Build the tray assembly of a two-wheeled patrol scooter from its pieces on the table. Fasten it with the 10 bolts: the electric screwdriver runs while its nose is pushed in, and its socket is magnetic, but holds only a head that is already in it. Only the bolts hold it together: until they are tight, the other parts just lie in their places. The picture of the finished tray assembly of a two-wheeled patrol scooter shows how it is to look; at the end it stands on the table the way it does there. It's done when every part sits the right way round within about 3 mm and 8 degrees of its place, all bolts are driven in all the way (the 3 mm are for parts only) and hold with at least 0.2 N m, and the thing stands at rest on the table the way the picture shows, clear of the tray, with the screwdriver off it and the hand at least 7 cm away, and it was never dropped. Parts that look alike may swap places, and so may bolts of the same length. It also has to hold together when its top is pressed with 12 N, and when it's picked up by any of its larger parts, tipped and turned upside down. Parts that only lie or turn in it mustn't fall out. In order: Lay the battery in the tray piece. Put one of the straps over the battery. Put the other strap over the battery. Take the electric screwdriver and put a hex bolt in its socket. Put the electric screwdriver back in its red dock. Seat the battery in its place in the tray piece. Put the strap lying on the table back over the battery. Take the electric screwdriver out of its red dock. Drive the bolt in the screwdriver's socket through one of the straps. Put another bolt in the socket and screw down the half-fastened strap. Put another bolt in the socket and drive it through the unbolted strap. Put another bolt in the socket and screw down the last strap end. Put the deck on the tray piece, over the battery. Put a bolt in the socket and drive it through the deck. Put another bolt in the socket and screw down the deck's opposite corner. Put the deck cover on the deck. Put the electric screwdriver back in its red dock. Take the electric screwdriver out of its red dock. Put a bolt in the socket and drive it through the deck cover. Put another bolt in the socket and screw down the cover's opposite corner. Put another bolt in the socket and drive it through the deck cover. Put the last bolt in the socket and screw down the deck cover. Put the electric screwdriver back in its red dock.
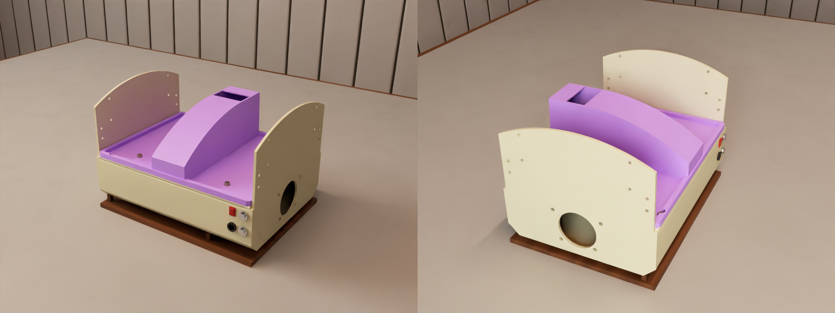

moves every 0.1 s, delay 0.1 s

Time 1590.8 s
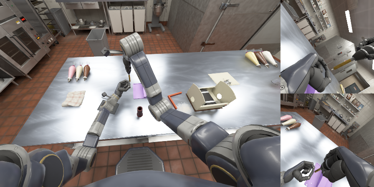C554 R481594363494600507483492598026t515528623i523568625m507571625r490543556l479542551e525605300 L483631366594477526528503404000t518460606i520450607m506456568r490458560l479460555e436634251

R503498500 L499499498499500502500
R512499503 L492498495497498508500
R522499506500499500500 L485497492496495514500i500501499r500500501
R528499507 L482496490494494517500t500499500i500499500m500500502r500500502l500500501e494502480
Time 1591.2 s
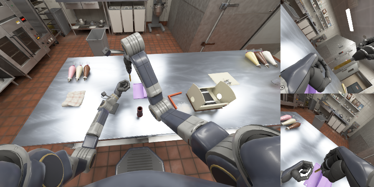C554 R485594364494600507483492598026t515528623i523568625m507571624r490543556l479542551e528606300 L481631365595485529530502404000t518460606i520450607m506456568r490458560l479460555e436635247

R530499508500499500500 L482495489493494518500t499502500i499495500m500501504l500500502
R531499509500498500500 L481495489493494518500i499494501m500501504r499500502l500500503
R532499509 L481497489492494519500t500506500i499492500m500501504r499500502l500500502e500500488
R533498509500499501500i499490498 L481497490491493520500m500500502r500500502l500500502
